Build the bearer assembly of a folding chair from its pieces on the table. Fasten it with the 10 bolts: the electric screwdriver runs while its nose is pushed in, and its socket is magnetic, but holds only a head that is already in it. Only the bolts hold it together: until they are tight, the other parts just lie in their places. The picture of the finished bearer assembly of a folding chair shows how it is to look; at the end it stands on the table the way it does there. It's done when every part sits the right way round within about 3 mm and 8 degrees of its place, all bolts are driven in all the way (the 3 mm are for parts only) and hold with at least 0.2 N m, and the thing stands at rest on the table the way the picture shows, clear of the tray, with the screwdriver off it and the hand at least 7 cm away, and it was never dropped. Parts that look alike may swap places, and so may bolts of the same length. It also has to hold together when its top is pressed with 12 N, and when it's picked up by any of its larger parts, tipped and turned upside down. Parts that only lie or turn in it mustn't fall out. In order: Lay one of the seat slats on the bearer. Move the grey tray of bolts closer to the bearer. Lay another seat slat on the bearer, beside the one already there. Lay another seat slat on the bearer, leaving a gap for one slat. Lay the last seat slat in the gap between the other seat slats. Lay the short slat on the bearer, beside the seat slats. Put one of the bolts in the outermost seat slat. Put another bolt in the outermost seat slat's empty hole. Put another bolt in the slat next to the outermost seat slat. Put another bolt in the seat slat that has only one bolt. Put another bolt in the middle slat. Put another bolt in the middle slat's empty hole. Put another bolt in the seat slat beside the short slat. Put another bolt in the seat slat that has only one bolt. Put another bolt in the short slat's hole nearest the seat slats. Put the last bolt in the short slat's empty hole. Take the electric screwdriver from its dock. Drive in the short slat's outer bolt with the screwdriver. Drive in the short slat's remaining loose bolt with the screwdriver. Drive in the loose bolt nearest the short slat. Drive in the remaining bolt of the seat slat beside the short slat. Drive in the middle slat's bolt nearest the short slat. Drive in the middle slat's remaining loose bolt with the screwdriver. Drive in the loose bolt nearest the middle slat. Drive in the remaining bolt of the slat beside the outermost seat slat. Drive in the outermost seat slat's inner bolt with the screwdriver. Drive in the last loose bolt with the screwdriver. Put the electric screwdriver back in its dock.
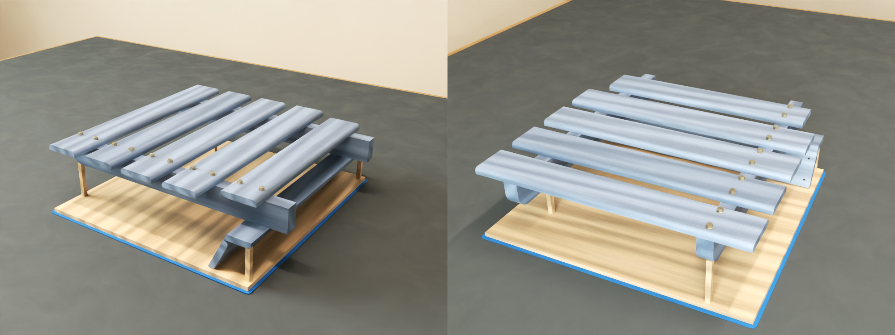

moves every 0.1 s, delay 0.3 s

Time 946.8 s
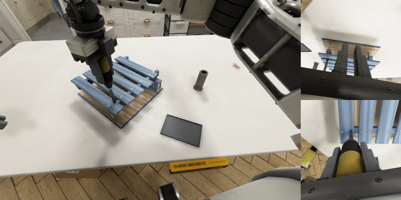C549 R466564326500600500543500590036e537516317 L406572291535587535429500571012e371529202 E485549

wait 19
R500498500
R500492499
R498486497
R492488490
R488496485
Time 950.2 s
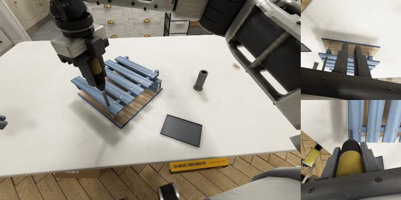C549 R461562321500600500543500590036e533515316 L406573291535587535429500571012e371529202 E485549

hold
R501502499
R501502500
R501502501
R500502501
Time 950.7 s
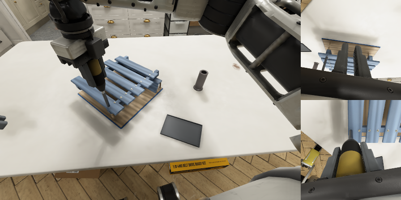C549 R461562320500600501543499590036e533515316 L406573291535587535429500571012e371529202 E485549

hold
R500504500
R500505500
R500506500
R499506500
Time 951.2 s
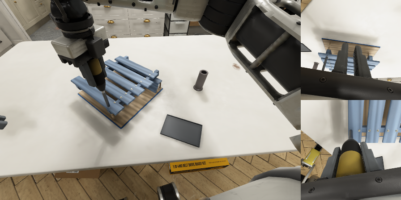C549 R462562320499600500543500590036e533515316 L406572291535587535429500571012e371529202 E485549

R500506500
hold
R500505500
hold
hold
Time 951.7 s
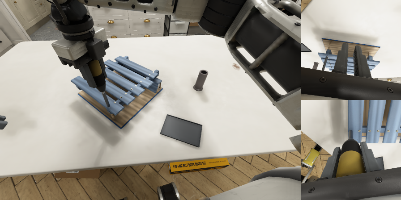C549 R461563320500600500543500590036e533516316 L406573292535587535429500571012e371529202 E485549

hold
hold
hold
R500505500
hold
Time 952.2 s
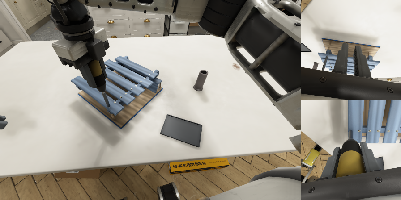C549 R461563320500600500543500590036e533516316 L406572292535587535429500571012e371529202 E485549

hold
R500505500
hold
hold
R500505500
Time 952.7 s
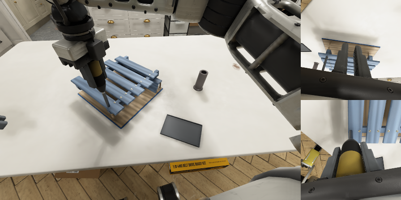C549 R461563320500600500543500590036e533516316 L406572292535587535429500571012e371529202 E485549

hold
hold
R500505500
hold
hold
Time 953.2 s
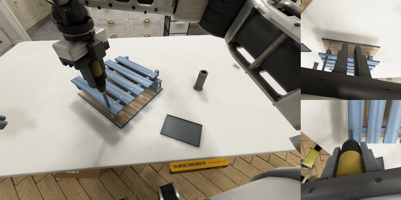C549 R461563320500600500543500590036e533516316 L406572292535587535429500571012e371529202 E485549

hold
hold
hold
hold
R500505500
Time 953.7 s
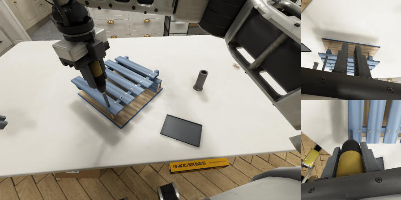C549 R461563320500600500543500590036e533516316 L406572292535587535429500571012e371529202 E485549

hold
R500505500
hold
hold
hold
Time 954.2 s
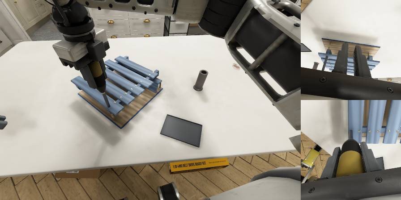C549 R461564320500600500543500590036e533516316 L406572292535587535429500571012e371529202 E485549

hold
hold
hold
hold
R500505500
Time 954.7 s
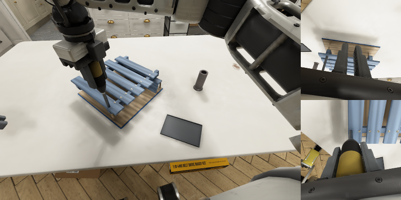C549 R461564320500600500543500590036e533516316 L406572292535587535429500571012e371529202 E485549

hold
hold
hold
R500505500
hold
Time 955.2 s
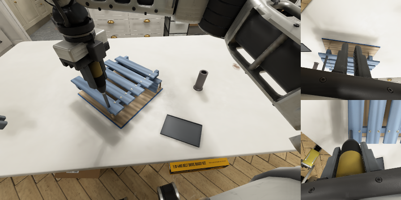C549 R461564320500600500543500590036e533516316 L406572292535587535429500571012e371529202 E485549

hold
R500505500
hold
hold
R500505500
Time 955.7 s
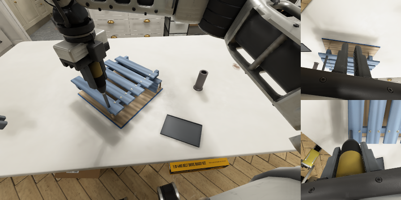C549 R461564320500600500543500590036e533516316 L406572292535587535429500571012e371529202 E485549

hold
hold
R500505500
hold
R500506500
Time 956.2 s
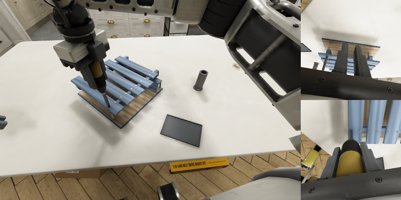C549 R461564320500600500543500590036e533516316 L406572292535587535429500571012e371529202 E485549

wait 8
R500504500
R500502500
R500499500
R500498500
R500498500
hold
hold
hold
hold
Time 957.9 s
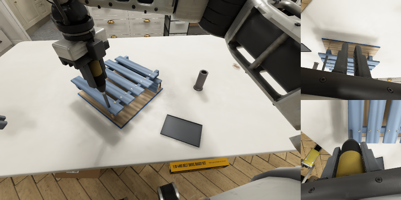C549 R461563320500600500543500590036e533516316 L406572291535587535429500571012e371529202 E485549

hold
hold
hold
hold
hold
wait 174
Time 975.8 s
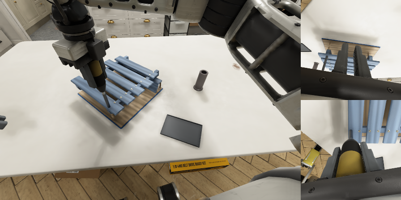C549 R461563320500600500543500590036e533516316 L406573291535587535429500571012e371529202 E485549

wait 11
R500498499
R500493499
R501487500
R506481502
R513481506500501500500
R525487513500503500500
R536494519500504500500
R544498522500505500500
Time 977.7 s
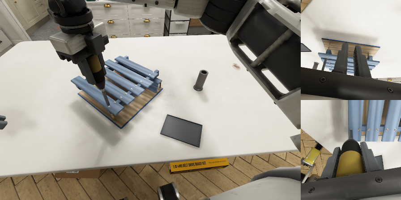C549 R463558321499600500543500590036e536513316 L406573291535587535429500571012e372529202 E485549

R547498522500505499500
R546498522500504499500
R545497523500504500500
R545498522500505500500
R545498521500505500500
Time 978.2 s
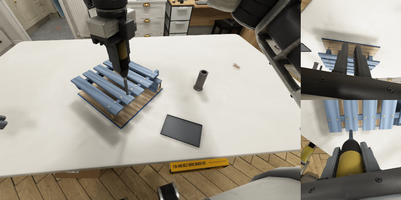C549 R481555330499600500549500587036e552513318 L406572291535587535429500571012e371529202 E485549

R545498521500504499500
R545497522500504499500
R545497522500505500500
R545497521500505500500e528500490
R544498521500504500500
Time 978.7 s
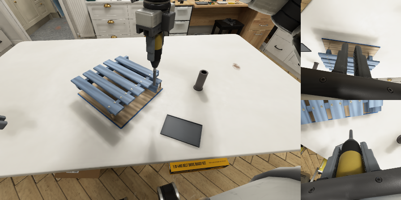C549 R505555341499600500556500583036e571515315 L406573291535587535429500571012e371529202 E485549

R543499522500504500500
R544500522500505500500
R544498521500505499500
R545496521500505499500
R545495522500504500500
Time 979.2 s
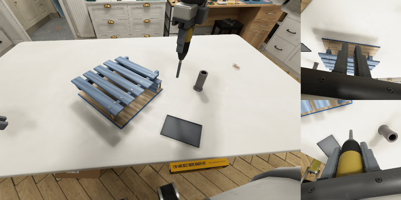C549 R532555354499600500563500577036e587518309 L406573291535587535429500571012e371529202 E485549

R544496523500504500500
R540499522500504500500
R528505515501503499500
R514511507
R505509502
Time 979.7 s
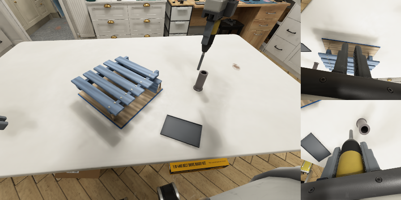C549 R553554365499600500569501572036e592518307 L406573291535587535429500571012e371529202 E485549

R501503500500500500500
R499499500
hold
hold
hold
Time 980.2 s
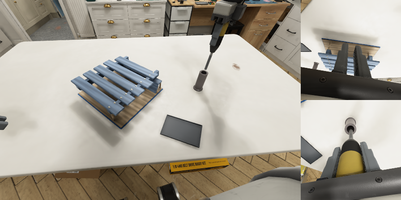C549 R561557369500600500571500570036e593520306 L406573291535587535429500571012e371529202 E485549

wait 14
R500502500
R499511499
R499521499
R500528499
R500531499
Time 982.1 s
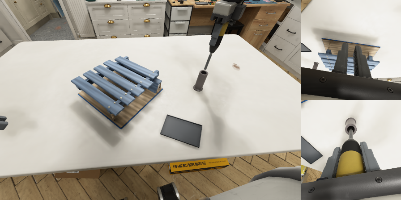C549 R561558369500600500571500570036e593520306 L406573291535587535429500571012e371529202 E485549

R500533499
R500532500
R500526500
R500520499e502504499
R500514499 Le500503501
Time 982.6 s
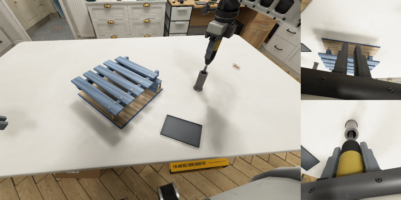C549 R561573369500600500571500570036e595526305 L406573291535587535429500571012e371529202 E485549

R501511500e501502499
R501509500 Le500505501
R500505500
hold
hold
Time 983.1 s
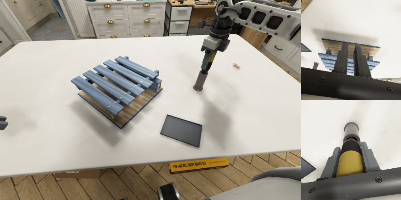C549 R561584369500600500571500570036e596530305 L406573291535587535429500571012e371529202 E485549

hold
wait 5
R500502499499500500524
hold
R500501499
hold
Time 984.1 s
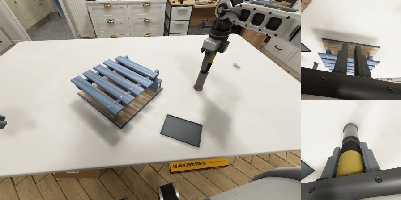C549 R561584369500600501571499570036e596530305 L406572291535587535429500571012e371529202 E485549

R500497500
R501489501e500492500
R500479501 Le500500501
R499467501e498486500
R499461500
R499457500
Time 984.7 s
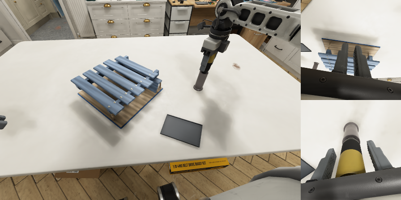C549 R562583369500600500571500570060e596529305 L406573291535587535429500571012e371529202 E485549

R500465499
R500474500
R500484500
R500493500
hold
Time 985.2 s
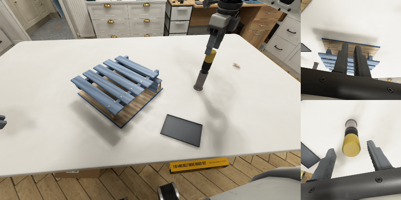C549 R561564369500600500571500570060e594521306 L406572292535587535429500571012e371529202 E485549

hold
hold
hold
hold
hold
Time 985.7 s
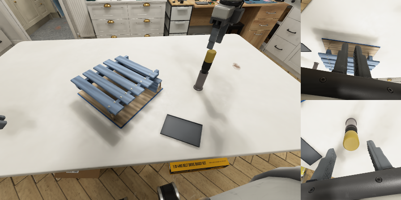C549 R561560369500600500571500570060e593520306 L406572291535587535429500571012e371529202 E485549

hold
hold
hold
hold
hold
